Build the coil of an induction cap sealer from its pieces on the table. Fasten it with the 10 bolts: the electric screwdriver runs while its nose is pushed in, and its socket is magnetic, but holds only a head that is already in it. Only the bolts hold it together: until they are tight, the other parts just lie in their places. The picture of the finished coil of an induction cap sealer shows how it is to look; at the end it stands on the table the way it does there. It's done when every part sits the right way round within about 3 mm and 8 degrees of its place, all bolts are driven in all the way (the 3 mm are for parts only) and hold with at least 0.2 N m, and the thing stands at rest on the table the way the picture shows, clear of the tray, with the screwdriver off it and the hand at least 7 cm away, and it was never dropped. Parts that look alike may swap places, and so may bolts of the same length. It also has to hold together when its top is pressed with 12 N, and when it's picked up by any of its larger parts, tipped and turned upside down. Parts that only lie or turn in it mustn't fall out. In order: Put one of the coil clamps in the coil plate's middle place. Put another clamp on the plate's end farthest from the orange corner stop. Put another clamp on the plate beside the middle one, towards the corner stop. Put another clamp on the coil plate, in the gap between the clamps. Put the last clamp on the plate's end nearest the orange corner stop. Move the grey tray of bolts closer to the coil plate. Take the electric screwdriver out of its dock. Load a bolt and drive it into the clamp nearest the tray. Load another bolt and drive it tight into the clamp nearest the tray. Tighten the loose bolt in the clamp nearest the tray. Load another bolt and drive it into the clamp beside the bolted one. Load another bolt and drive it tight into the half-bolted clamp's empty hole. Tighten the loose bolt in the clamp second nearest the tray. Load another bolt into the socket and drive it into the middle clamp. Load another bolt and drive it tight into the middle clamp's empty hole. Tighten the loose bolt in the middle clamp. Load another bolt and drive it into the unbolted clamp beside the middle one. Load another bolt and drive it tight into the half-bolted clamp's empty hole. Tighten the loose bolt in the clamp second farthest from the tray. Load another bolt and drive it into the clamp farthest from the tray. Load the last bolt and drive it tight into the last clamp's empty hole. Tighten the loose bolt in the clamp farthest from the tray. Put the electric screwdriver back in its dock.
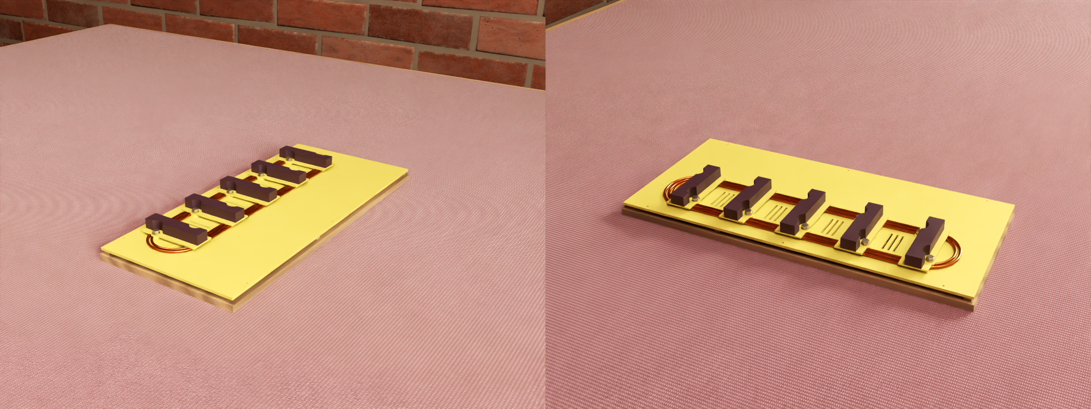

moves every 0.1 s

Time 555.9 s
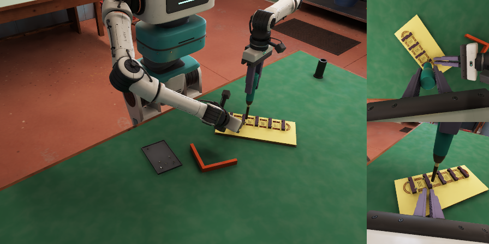C540 R562711501549565558576500436009e464631460 L570673506499600499435499424035e610608571

R493490493493500506500 L500480499
R489485487489499509500 L500483500
R481484482485496513500 L500488500
R475486479481492516500 L500494500
R469491477479485515500
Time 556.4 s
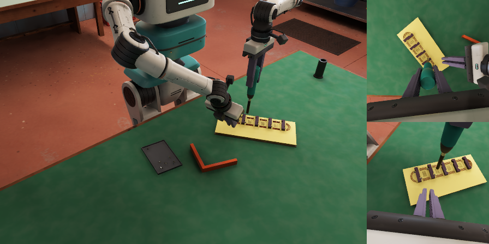C540 R553703493529587540582499443009e469608456 L570667506499600499435499424035e610605571

R464495477479479513500
R462500478481474510500
R461502478482470508500
R461503478482468506500e495491499
R462503477482468503500e485497496
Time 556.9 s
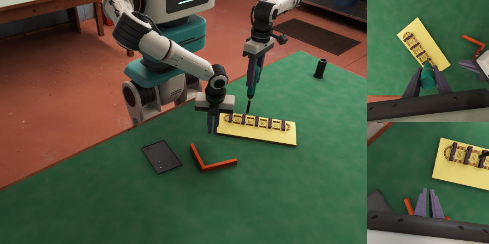C540 R532704480502599513600499492009e472595456 L570667506499600499435499424035e610605571

R463503476482468501500e477502494 Le500497500
R464502475482468499500e467507492 L496500498499500502500
R467501475482469496500e457512492 L489500493498500507500
R468502475483469494500e449513495 L481502486496500513500e500513502
R469501476484469492500e438517500 L471504479493500519500
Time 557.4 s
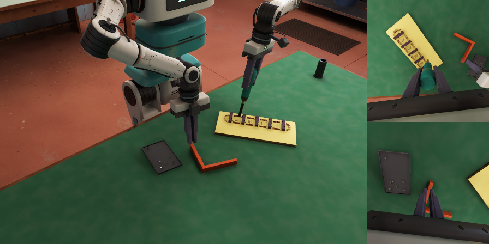C540 R513705467511598482586499550009e451599453 L564668501485599494436486424035e610606571

R470502478486471491500e429521507 L464504474491500524500
R473504480488476492500e430521514 L459502471490500527500e497528502
R476507482491482493500e441517518 L458501470490500527500
R478509485495489495500 L462501472491499525500
R483510490498494498500 L470504478493499521500
